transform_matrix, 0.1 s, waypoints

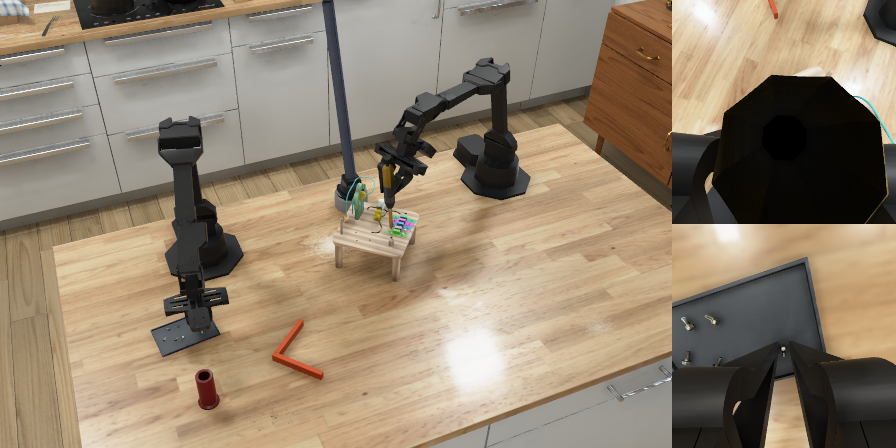R 338 -544 18, -2 0 -100, 11 99 0, 10. L 268 -10 233, 14 -39 -91, -94 -33 0, 28. Camera 1589 -671 1310, -73 28 -63, 37 93 -1
right matrix: -0.994 0.110 -0.019 0.338 0.110 0.994 0.004 -0.544 0.019 0.001 -1.000 0.018; gripper: 0.010
left matrix: 0.297 -0.944 0.142 0.268 -0.858 -0.329 -0.394 -0.010 0.419 -0.005 -0.908 0.233; gripper: 0.028

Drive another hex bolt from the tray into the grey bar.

right matrix: -0.994 0.110 -0.019 0.348 0.110 0.994 0.004 -0.545 0.019 0.001 -1.000 0.027
left matrix: 0.297 -0.944 0.142 0.268 -0.860 -0.329 -0.389 -0.009 0.414 -0.006 -0.910 0.233; gripper: 0.023
